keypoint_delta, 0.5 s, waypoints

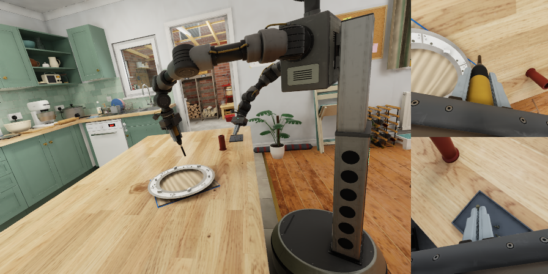R 151 392 1349, -47 79 -39, -64 -1 76, 2. L -190 269 1007, 17 98 13, 62 -21 76, 30. Base. Camera 440, -4 28 96, 99 15 0

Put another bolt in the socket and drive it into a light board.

R501500500496499503502499496 L582506644516488507554484553 B500500500
